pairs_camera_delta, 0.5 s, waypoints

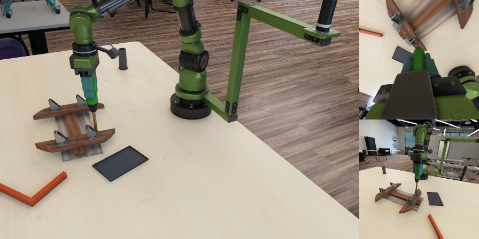R -275 -89 1008, -3 85 53, 3 -53 85, 33. Camera 674, 3 -84 -54

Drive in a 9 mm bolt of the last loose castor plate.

position x=+0 y=+3 z=+2 rotation rx=-0.1 ry=-0.1 rz=+0.1 grip=-33
